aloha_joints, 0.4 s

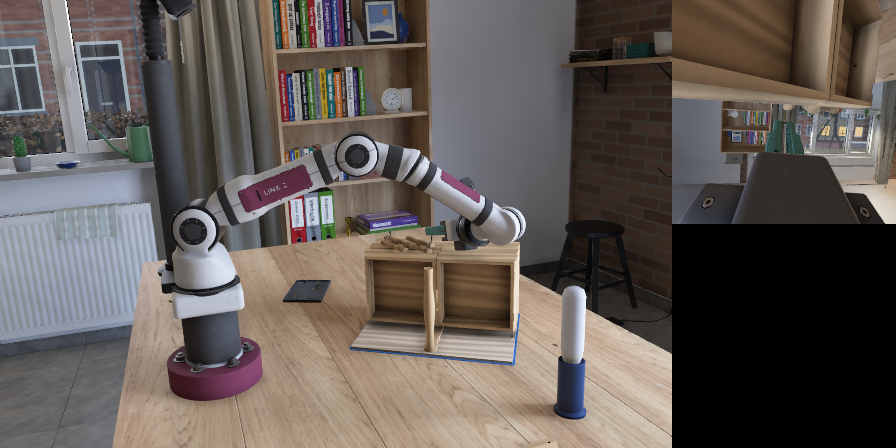R joints 17 63 63 22 124 7, 478 83 204, -11 96 -24, -99 -11 2, 6. Camera -18 -1036 523, 24 94 -23, 96 -26 -6
[0.293, 1.094, 1.093, 0.377, 2.166, 0.128, 0.08]

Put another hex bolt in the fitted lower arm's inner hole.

[0.288, 1.085, 1.111, 0.390, 2.150, 0.130, 0.00]
